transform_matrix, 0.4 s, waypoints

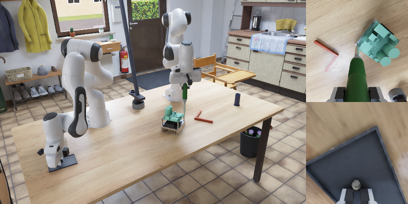R 363 -714 20, 0 -1 -100, -83 56 0, 9. L 457 92 288, 0 0 -100, -42 -91 0, 30. Camera 1548 -870 845, -76 50 -41, 56 83 -3
right matrix: -0.560 -0.829 -0.003 0.363 -0.829 0.560 -0.007 -0.714 0.008 -0.002 -1.000 0.020; gripper: 0.009
left matrix: 0.909 -0.417 0.000 0.457 -0.417 -0.909 -0.004 0.092 0.002 0.004 -1.000 0.288; gripper: 0.030

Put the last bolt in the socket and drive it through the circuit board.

right matrix: -0.560 -0.828 -0.001 0.364 -0.828 0.560 -0.008 -0.714 0.007 -0.003 -1.000 0.017
left matrix: 0.908 -0.418 -0.001 0.457 -0.418 -0.908 -0.003 0.092 0.000 0.003 -1.000 0.284; gripper: 0.000
